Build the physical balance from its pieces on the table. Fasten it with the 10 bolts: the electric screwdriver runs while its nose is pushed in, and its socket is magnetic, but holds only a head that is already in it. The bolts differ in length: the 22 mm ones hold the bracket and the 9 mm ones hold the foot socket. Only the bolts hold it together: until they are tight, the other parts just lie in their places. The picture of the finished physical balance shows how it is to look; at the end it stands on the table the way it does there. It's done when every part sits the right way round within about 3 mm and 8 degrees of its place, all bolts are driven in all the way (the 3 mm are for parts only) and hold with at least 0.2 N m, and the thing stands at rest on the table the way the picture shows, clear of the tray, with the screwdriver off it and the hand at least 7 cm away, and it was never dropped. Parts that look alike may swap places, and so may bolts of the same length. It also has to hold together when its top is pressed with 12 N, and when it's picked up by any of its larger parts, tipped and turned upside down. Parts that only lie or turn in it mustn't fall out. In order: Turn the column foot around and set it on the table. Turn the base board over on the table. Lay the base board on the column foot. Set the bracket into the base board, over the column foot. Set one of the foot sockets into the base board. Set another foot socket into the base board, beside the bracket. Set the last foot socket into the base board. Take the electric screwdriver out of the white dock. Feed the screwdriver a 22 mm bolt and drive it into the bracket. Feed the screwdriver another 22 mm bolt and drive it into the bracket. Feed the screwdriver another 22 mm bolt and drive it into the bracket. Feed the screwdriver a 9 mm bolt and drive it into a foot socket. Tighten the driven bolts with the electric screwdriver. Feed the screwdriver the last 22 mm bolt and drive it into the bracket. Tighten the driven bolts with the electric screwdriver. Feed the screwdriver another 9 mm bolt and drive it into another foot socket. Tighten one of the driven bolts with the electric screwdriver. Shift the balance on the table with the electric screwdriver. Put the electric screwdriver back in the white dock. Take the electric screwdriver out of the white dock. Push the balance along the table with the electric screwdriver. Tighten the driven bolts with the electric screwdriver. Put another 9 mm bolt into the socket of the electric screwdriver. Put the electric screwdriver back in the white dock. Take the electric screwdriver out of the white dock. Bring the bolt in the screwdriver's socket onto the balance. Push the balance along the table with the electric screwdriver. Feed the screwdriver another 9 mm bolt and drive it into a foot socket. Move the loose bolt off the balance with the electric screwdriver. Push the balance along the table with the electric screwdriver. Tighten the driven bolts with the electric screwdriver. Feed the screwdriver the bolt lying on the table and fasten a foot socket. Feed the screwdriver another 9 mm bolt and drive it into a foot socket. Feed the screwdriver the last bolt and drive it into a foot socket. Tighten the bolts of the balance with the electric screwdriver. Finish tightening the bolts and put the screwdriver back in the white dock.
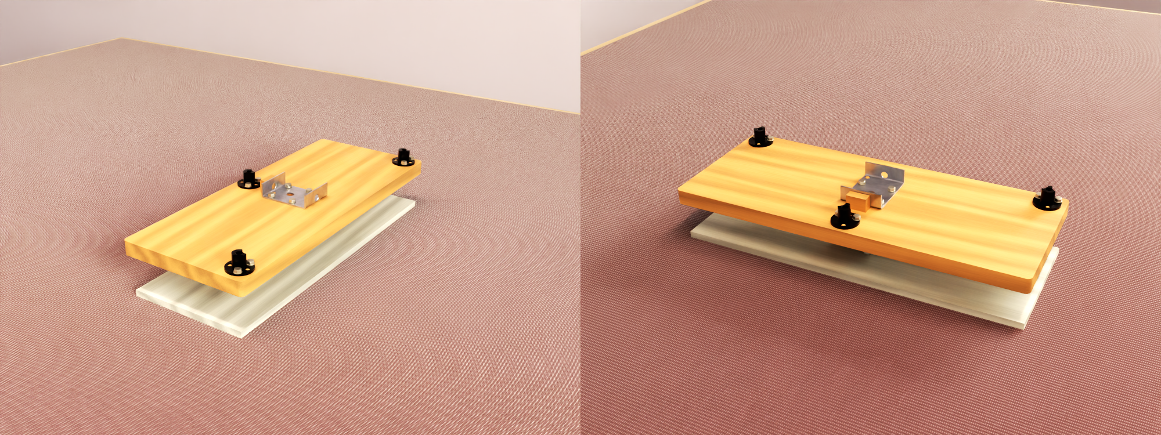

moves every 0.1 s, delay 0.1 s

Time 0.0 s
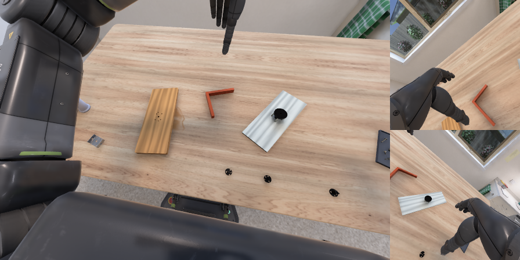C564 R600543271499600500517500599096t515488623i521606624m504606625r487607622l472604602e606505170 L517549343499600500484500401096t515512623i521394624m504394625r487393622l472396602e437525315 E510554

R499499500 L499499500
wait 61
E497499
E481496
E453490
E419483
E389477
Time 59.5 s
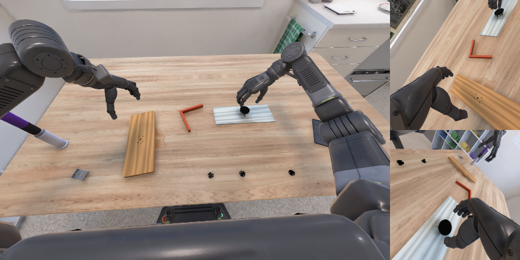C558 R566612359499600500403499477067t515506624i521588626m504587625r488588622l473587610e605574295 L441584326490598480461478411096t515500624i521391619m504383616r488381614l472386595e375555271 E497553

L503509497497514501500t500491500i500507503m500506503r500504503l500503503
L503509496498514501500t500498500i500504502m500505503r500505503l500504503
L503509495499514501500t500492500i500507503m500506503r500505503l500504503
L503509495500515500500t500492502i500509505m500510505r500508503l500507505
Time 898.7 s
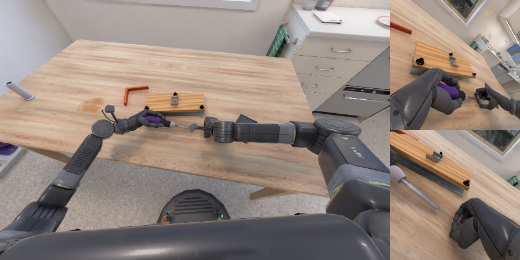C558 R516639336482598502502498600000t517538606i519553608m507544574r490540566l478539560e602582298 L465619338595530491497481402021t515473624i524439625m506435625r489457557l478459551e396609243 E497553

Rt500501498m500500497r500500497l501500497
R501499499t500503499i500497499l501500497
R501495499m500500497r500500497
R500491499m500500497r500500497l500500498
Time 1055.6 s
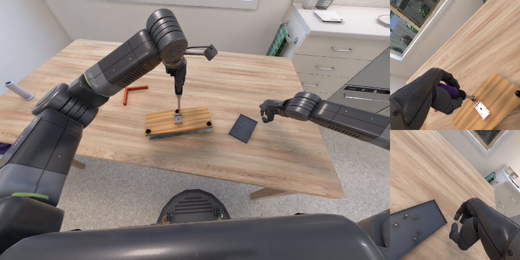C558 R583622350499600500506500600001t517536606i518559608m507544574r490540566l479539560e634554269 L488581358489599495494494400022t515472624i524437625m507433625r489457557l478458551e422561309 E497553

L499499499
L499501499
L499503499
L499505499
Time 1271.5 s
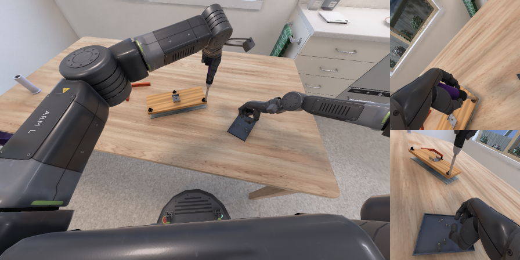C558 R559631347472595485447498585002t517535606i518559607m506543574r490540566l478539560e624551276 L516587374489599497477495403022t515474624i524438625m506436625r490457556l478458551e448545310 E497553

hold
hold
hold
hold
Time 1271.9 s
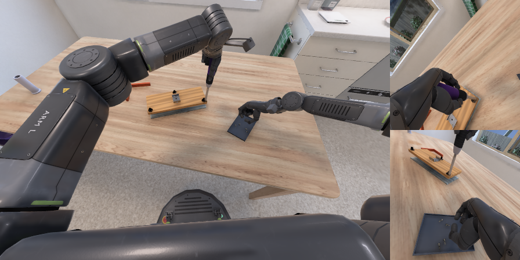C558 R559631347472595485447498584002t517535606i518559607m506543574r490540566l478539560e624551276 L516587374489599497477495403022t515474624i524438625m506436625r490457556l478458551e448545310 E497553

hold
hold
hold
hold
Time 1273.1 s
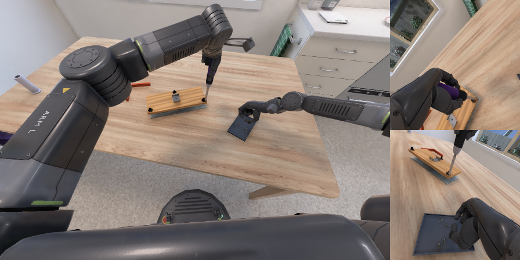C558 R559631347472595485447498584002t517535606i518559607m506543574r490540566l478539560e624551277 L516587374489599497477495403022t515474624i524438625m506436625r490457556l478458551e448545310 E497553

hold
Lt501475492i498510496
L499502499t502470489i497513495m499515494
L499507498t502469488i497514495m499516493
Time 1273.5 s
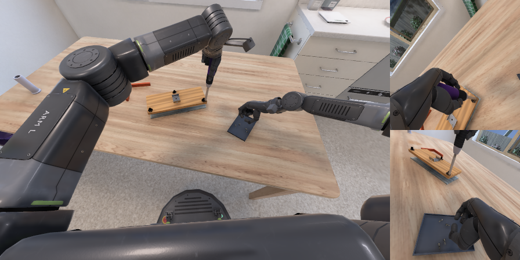C558 R559631347472595485447498584002t517535606i518559607m506543574r490540566l478539560e624551277 L516588374489599497477495403022t515474624i524438625m506436625r490457556l478458551e448545310 E497553

L499509498
L498509499
L498508500
hold
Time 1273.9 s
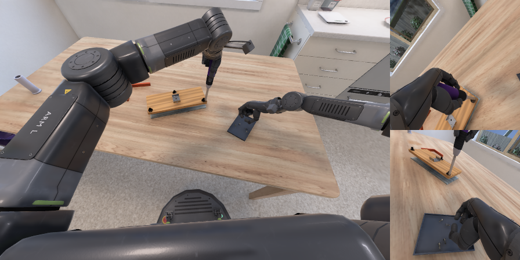C558 R559631347472595485447498585002t517535606i518559607m506543574r490540566l478539560e624551277 L517589375489599498477495403021t515474624i523438625m505436625r490457556l478458551e448546310 E497553

hold
hold
hold
Li498513495
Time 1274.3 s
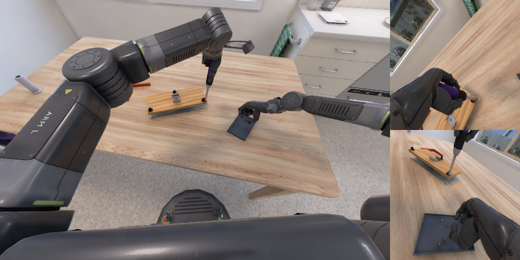C558 R559631347472595485447498584002t517535606i518559607m506543574r490540566l478539560e624552277 L517589375489599498477495403021t515474624i523438625m505436625r490457556l478458551e449546310 E497553

L498508499
hold
L498508499
L498509499
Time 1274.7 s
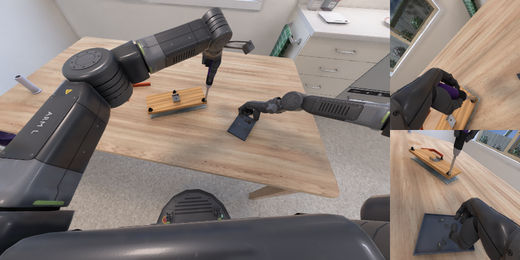C558 R559631347472595485447498584002t517535606i518559607m506543574r490540566l478539560e624552277 L517589375489599498477495403021t515474624i523439624m505436625r490457556l478458551e449546310 E497553

hold
hold
hold
Lt502469488
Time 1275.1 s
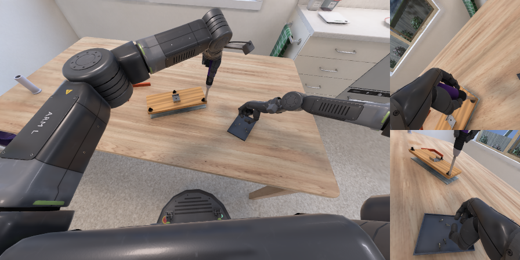C558 R559631347472595485447498584002t517535606i518559607m506543574r490540566l478539560e624552277 L517589375489599498477495403021t515474624i523439624m505436625r490457556l478458551e449546310 E497553

hold
hold
L497509499
hold
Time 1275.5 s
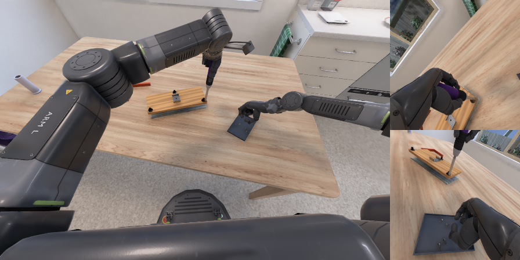C558 R559631347472595485447498584002t517535606i518559607m506543574r490540566l478539560e624552277 L517589375489599498477495403021t515474624i523439624m505436625r490457556l478458551e449546310 E497553

hold
hold
L498509500
hold
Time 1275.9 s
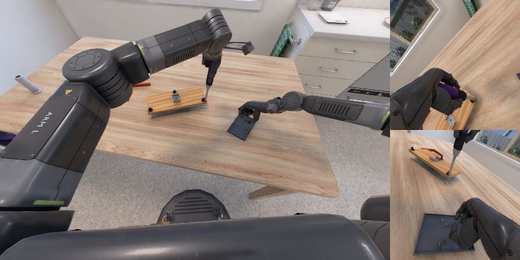C558 R559631347472595485447498584002t517535606i518559607m506543574r490540566l478539560e624552277 L517589375489599498477495403021t515474624i523439624m505436625r490457556l478458551e448546310 E497553

hold
hold
L497509499t501469488
hold
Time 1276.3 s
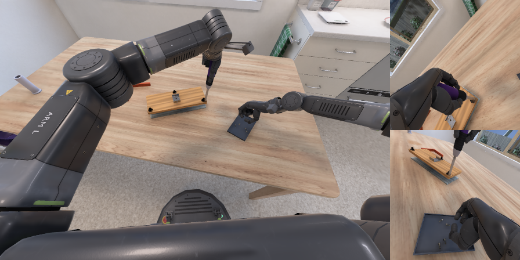C558 R559631347472595485447498584002t517535606i518559607m506543574r490540566l478539560e624552277 L517590375489599498477495403021t515474624i523439624m505436625r490457556l478458551e449547310 E497553

hold
hold
hold
L498509500m501515494
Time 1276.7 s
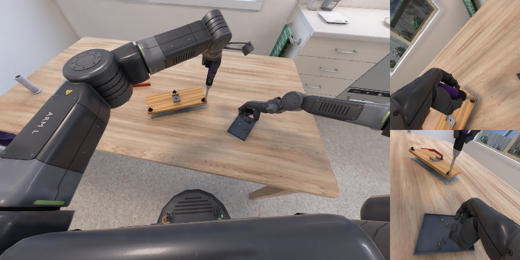C558 R559631347472595485447498584002t517535606i518559607m506543574r490540566l478539560e624552277 L517590375489599498477495403021t514474624i523439624m505436625r490457556l478458551e448547310 E497553

hold
L498509499
Lm499514494
Lt502469488m499515493
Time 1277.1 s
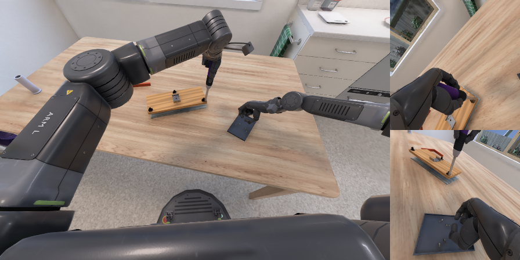C558 R559631347472595485447498584002t517535606i518559607m506543574r490540566l478539560e624552277 L517590375488599498477495403021t518474624i523438624m507436625r490457556l478458551e449547310 E497553

Lt500469488m499515493e513560496
hold
hold
hold
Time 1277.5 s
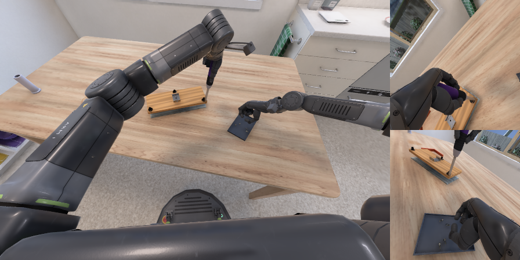C558 R558630351472595485446498584002t517535606i518559607m506543574r490540566l478539560e624550282 L516588378488599498477495403021t517474624i523439624m506436625r490457556l478458551e451556313 E497553

hold
hold
hold
L497509500
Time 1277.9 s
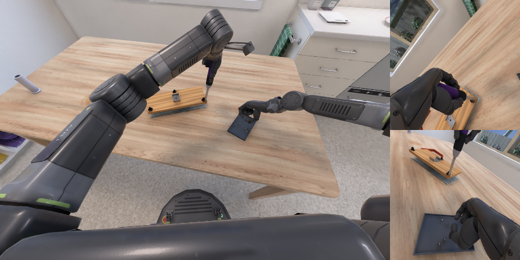C558 R559631347472595485447498584002t517535606i518559607m506543574r490540566l478539560e624551277 L517590375488599498477496403021t517474624i523439624m506436625r490457556l478458551e452560309 E497553

hold
hold
hold
hold
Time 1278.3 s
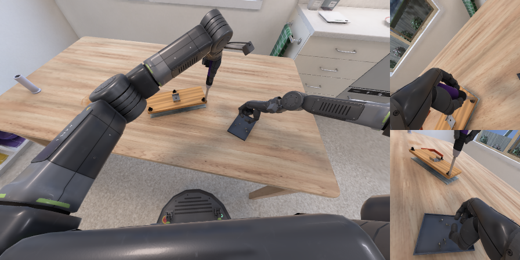C558 R559631347472595485447498584002t517535606i518559607m506543574r490540566l478539560e624551277 L517590375488599498477495403021t518474624i523439624m506436625r490457556l478458551e452560310 E497553

Le505516497
L498507499t501471490i499511496m499514494
L498503499t500473490m499513494e501504499
L498500499t500474491i499510496
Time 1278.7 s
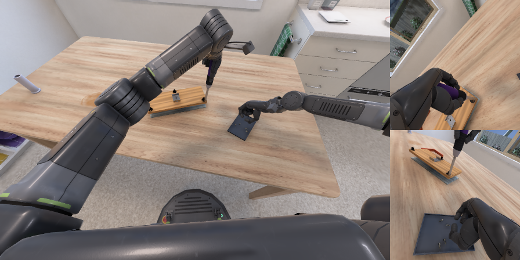C558 R559631347472595485447498584002t517535606i518559607m506543574r490540566l478539560e624551277 L517589375488599498477495403021t518474624i523439624m506436625r490457556l478458551e453562309 E497553

L497497499t500475492i498509497m500513495e497492501
L498497498m500512495
Lt500476492
hold
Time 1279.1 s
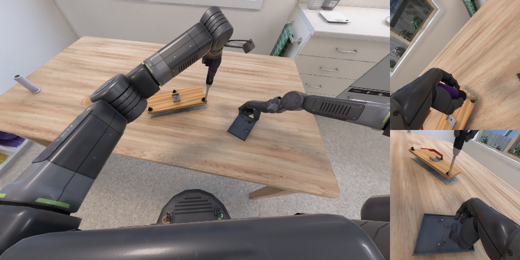C558 R559631347472595485447498585002t517535606i518559607m506543574r490540566l478539560e624551276 L517588374488599498477495403021t518474624i523438624m506436625r490457556l478458551e452560309 E497553

hold
hold
hold
Lt499477493m500512495
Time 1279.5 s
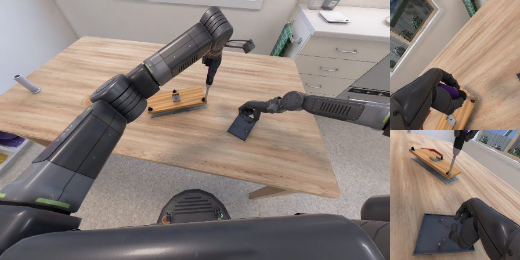C558 R559631347472595485447498584002t517535606i518559607m506543574r490540566l478539560e624551276 L517588374489599498477495403021t518474624i523438624m506436625r490457556l478458551e452560309 E497553

hold
Li499509497
hold
hold
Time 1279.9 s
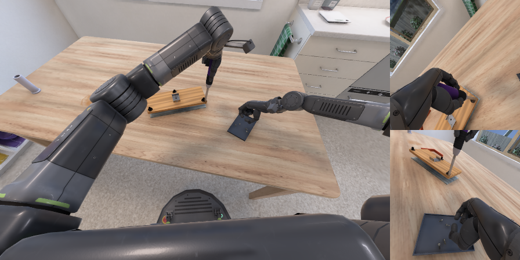C558 R559631347472595485447498584002t517535606i518559607m506543574r490540566l478539560e624551276 L517588374489599498477495403022t518474624i523438624m506436625r490457556l478458551e452560309 E497553

hold
hold
hold
hold
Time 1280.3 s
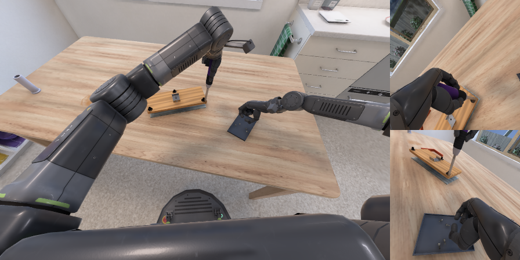C558 R559631347472595485447498585002t517535606i518559607m506543574r490540566l478539560e624551276 L517588374488599498477495403022t518474624i523438624m506436625r490457556l478458551e452560309 E497553

hold
hold
L500500497500500501500
L503500495502500502500e501495500
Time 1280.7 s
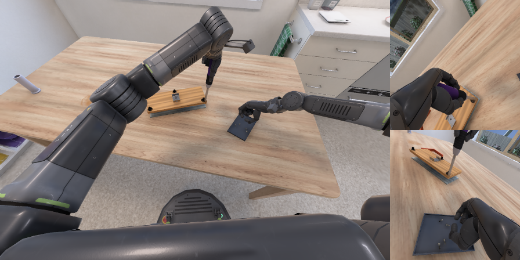C558 R559631347472595485447498585002t517535606i518559607m506543574r490540566l478539560e624551276 L517588374488599498477495403022t518474624i523438624m506436625r490457556l478458551e452560309 E497553

L506500492505500504500e501491501
L508500490506500506500e503488501
L510501489507500507500e506487500
L511501488508500508500e508486500
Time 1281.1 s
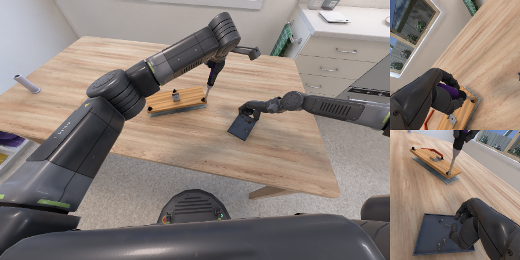C558 R558630351472595485446498584002t517535606i518559607m506543574r490540566l478539560e624550281 L518588376482598504478500402022t518474624i523438624m506436625r490457556l478458551e452556312 E497553

L510502488508500508500e509485499
L510503488508500507500e511485499
L509503488507500507500
R499499499 L509503488507500507500
